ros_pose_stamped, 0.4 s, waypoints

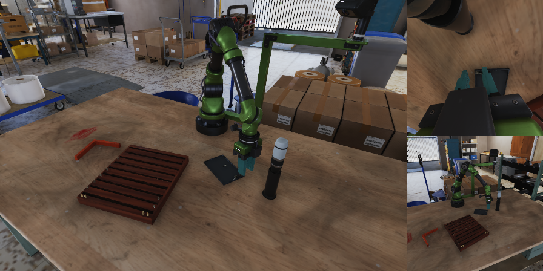R 265 287 45, 2 5 -100, 93 -37 0, 32. Camera 871 459 586, -72 -42 -54, -51 86 1
pose: {position: {x: 0.2654, y: 0.2870, z: 0.0453}, orientation: {x: -0.826, y: -0.563, z: -0.022, w: 0.015}}
gripper: {position: 0.0322}

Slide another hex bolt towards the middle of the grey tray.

pose: {position: {x: 0.2659, y: 0.2852, z: 0.0325}, orientation: {x: -0.826, y: -0.563, z: -0.022, w: 0.015}}
gripper: {position: 0.0292}
